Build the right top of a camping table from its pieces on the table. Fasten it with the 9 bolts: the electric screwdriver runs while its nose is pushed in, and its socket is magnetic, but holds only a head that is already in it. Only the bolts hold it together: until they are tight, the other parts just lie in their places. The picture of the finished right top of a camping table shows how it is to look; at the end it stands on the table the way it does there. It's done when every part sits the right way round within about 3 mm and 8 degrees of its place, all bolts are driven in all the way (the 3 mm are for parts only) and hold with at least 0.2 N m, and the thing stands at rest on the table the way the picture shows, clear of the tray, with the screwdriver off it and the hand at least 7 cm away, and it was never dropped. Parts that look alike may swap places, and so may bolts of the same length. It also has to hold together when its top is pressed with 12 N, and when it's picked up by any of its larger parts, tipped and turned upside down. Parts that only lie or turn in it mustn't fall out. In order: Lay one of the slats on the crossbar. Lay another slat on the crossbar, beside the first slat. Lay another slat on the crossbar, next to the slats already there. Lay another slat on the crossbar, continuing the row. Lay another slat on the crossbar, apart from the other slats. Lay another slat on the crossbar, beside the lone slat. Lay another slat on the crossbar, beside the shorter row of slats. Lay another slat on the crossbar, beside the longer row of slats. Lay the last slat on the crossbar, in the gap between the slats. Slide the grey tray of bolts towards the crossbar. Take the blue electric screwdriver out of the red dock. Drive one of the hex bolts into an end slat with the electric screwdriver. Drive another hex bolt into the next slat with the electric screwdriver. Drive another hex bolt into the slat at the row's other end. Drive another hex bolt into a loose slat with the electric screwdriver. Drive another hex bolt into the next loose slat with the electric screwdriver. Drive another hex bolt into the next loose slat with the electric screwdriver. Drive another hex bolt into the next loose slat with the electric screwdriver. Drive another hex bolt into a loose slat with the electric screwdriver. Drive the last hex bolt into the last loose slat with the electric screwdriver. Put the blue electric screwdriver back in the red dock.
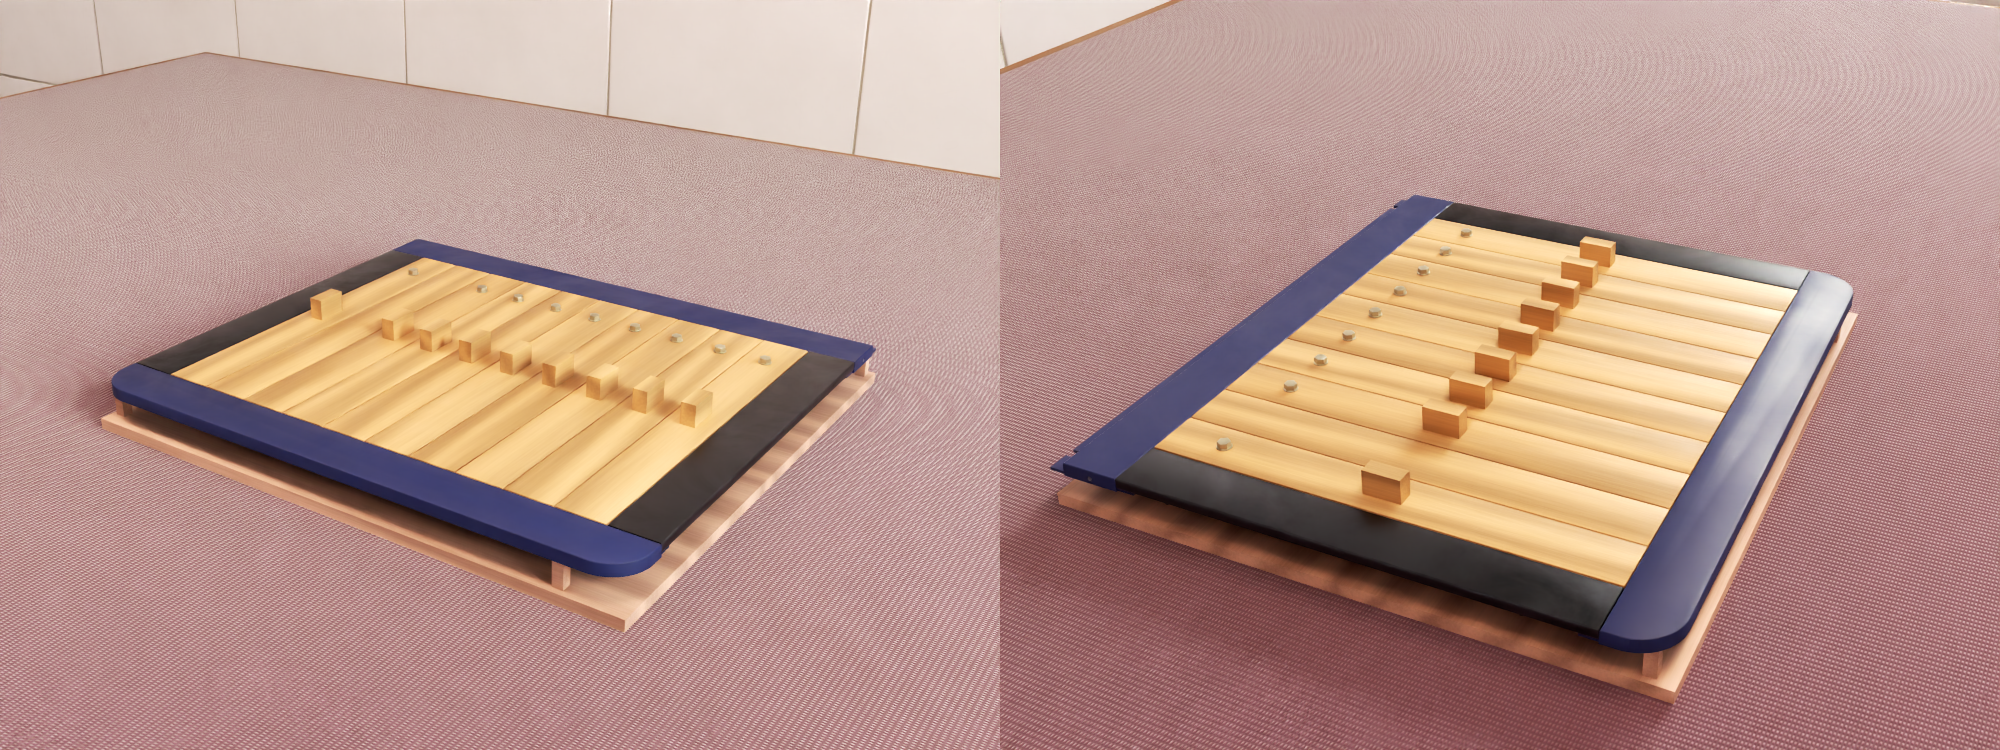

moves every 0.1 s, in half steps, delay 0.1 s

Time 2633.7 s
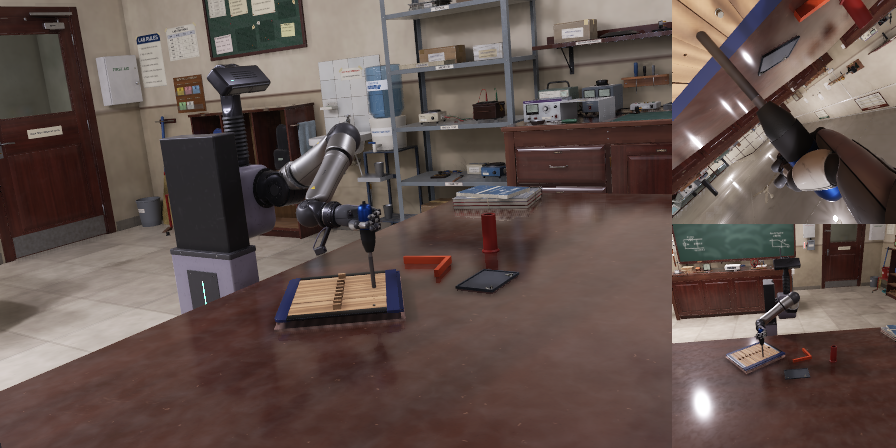C512 R511584646529503404596503529000t512550597i518540599m504530599r491539595e503541738

R502482503
R500476504
R500468504
R498472504
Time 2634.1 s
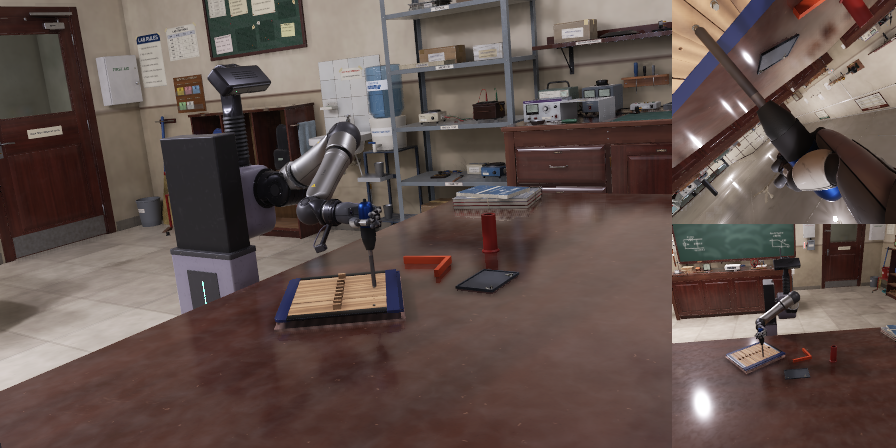C512 R511582646529502404596504529000t512550597i518540599m504530599r491539595e502540739

hold
hold
hold
hold
hold
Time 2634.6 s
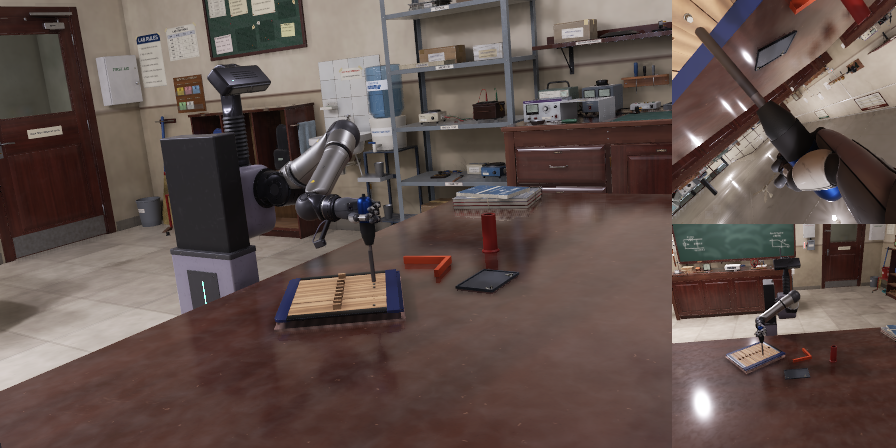C512 R511580646529502404596504529000t512550597i518540599m504530599r491539595e502539740

hold
hold
hold
hold
hold
hold
hold
hold
hold
hold
hold
hold
hold
hold
hold
hold
hold
hold
hold
Rt509512494
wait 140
Rm500498500
R502496503
R513488502499500498500
R528478500497498495500m500498499
R555462496495494491500i500498501
R581448492493492488500
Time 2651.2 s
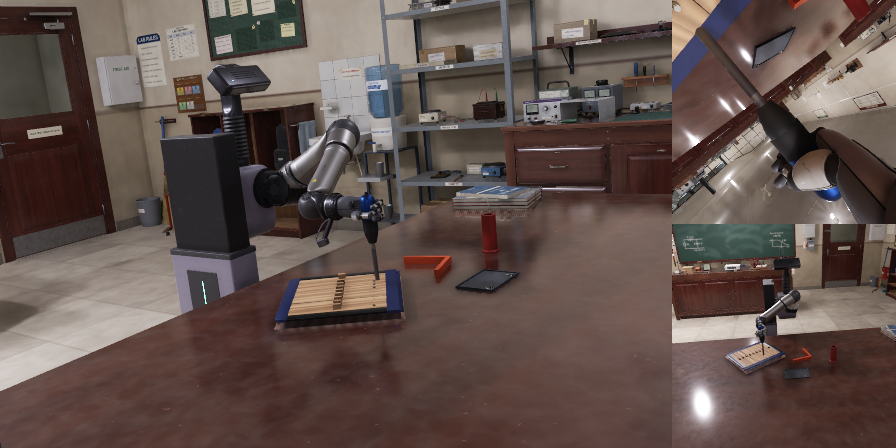C512 R514578646529500404596502529000t512550597i518540599m504530600r491539595e502539740

R603440494492488486500i500499501
R612436498492486486500i499500501
R620440507495484487500m500497498
R626448515498484489500
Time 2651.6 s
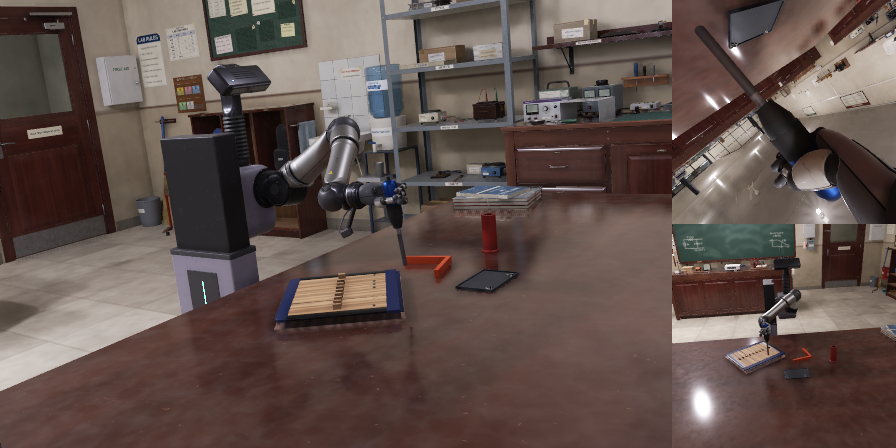C512 R530570644535494406594497535000t512550597i518540599m504531600r491539595e503537742

R629460523502482492500i499499501
R630472529502480496500
R628484534505480501500
R628494541506480506500
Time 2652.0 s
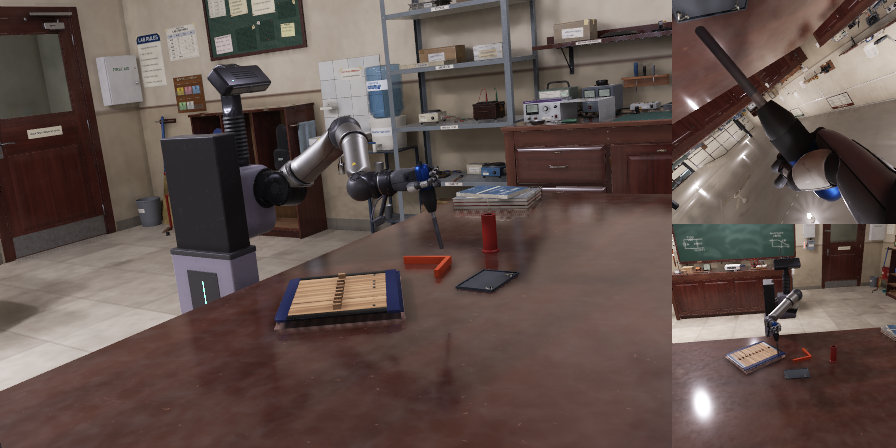C512 R551564647544492410589493544000t512550597i518540599m504530599r491539595e504537743

R628504549506480510500
R626514554504482514500
R623526556503482517500
R618536556501484518500
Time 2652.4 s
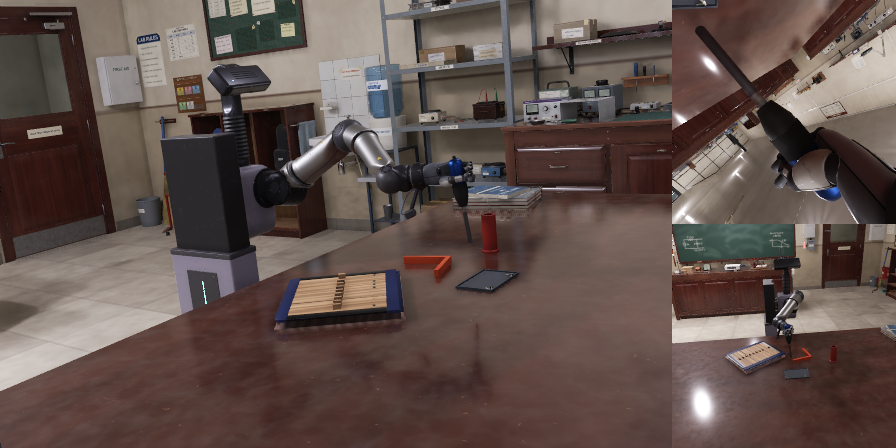C512 R572565654553497415585496553000t512550597i518540599m504530599r491539595e506540745

R612550553500486516500i500498501
R603560549499488510500
R580570539i500499501
R554572529501494502500i499500501
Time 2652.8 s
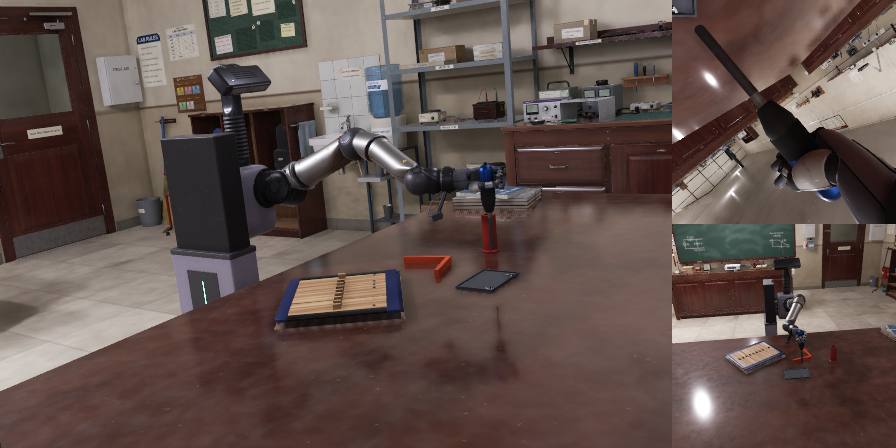C512 R590573662559501419581503559000t513550597i518540599m504530599r491539595e510546744

R529564518
R513552511502498499500
R504534507i499499501
hold
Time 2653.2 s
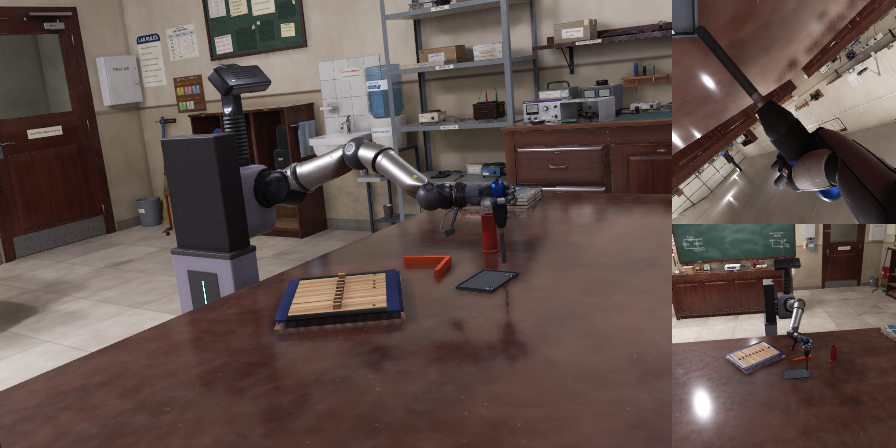C512 R595584664560501420580503560000t512550597i518540599m504530599r491539595e512552742

hold
hold
Ri500498501
hold
hold
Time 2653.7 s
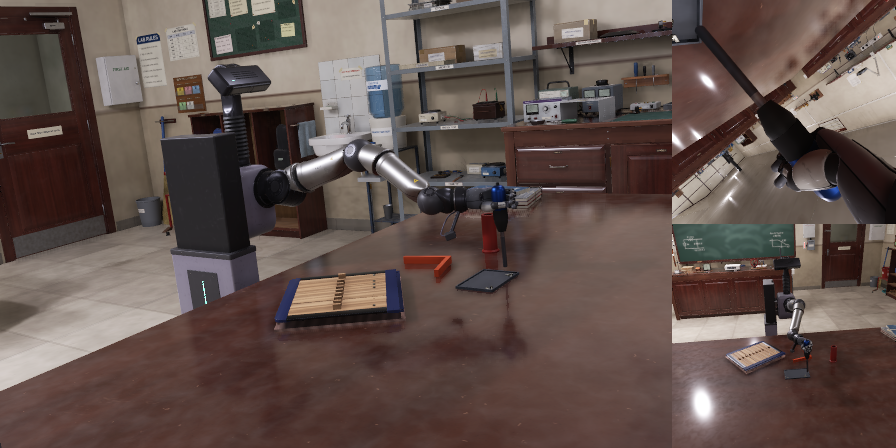C512 R596585665560501420580502560000t512550597i518540599m504530599r491539595e512554741

Ri499500501
hold
hold
Ri499499501
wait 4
Ri500498501
hold
hold
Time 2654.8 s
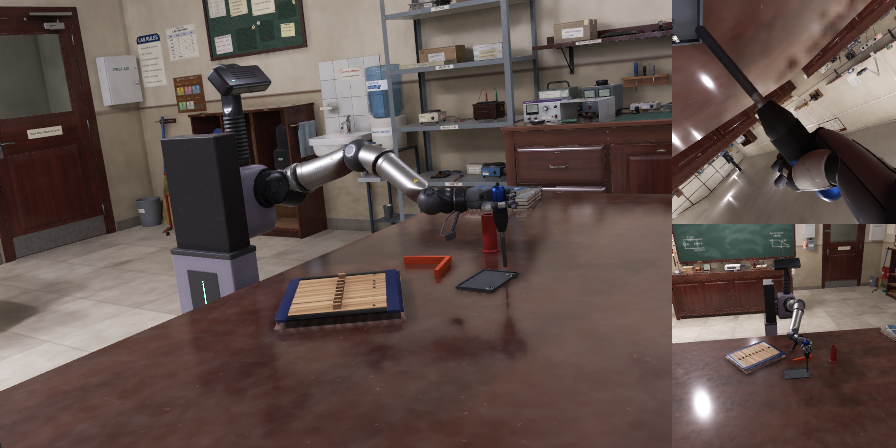C512 R596585665560501420580502560000t512550597i518540599m504530599r491539595e512554741

Ri499500501
hold
hold
Ri499499501
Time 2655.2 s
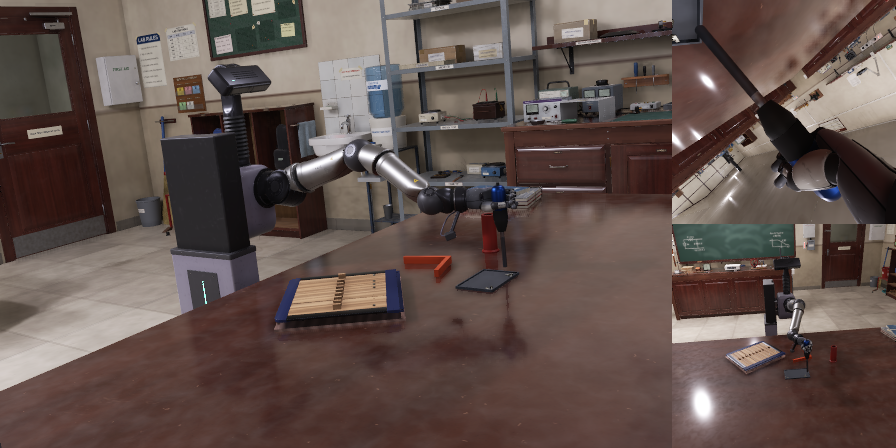C512 R596585665560501420580502560000t512550597i518540599m504530599r491539595e512554741

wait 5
Ri500498501
hold
hold
Ri499500501
hold
hold
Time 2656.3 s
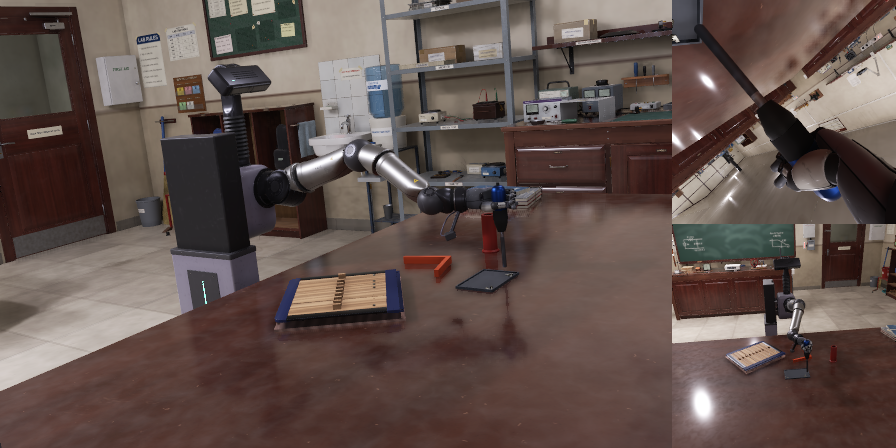C512 R596585665560501420580502560000t513550597i518540599m504530599r491539595e512554741

Ri499499501
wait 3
Ri500498501
hold
hold
Ri499500501
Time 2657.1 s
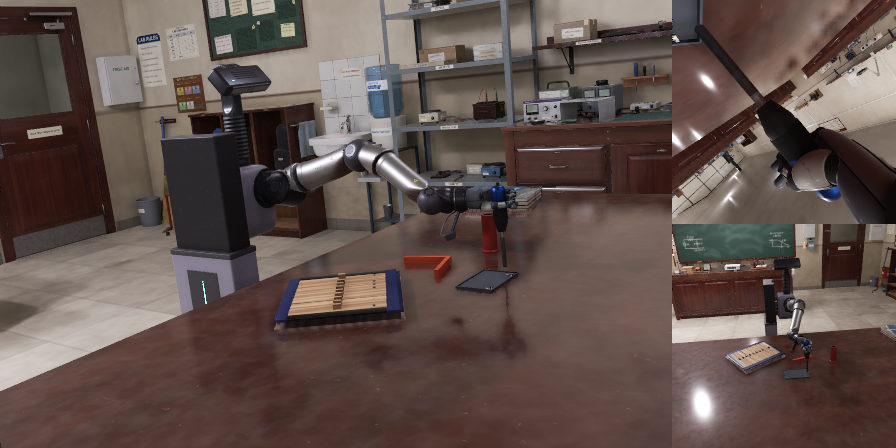C512 R596585665560501420580502560000t512550597i518540599m504530599r491539595e512554741

hold
hold
Ri499499501
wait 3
Ri500498501
hold
